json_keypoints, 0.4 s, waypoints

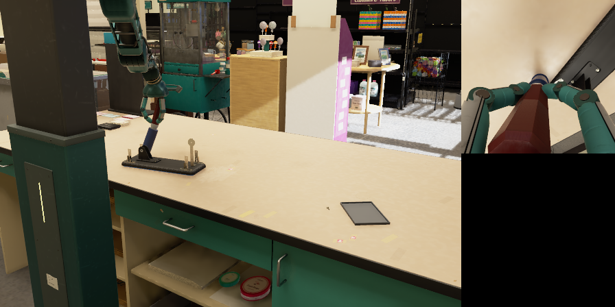R 543 352 151, -2 1 -100, -95 -30 2, 20, tips 0 -19 151, 12 7 151, -20 12 152. Base. Camera -717 -969 543, 76 58 -28, 60 -80 -1
{"arm": {"points": [545.2, 350.4, 270.6, 561.9, 358.0, 150.3, 523.5, 345.8, 150.9], "thumb": [0.0, -18.9, 151.0], "index": [11.6, 6.7, 151.4], "middle": [-20.0, 11.5, 151.9]}, "base": [0.0, 0.0, 0.000]}

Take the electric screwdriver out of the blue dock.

{"arm": {"points": [539.0, 355.5, 271.7, 551.0, 359.5, 151.7, 526.8, 351.9, 151.7], "thumb": [-1.0, 1.1, 140.0], "index": [-15.4, -5.3, 133.3], "middle": [14.0, -9.5, 126.9]}}
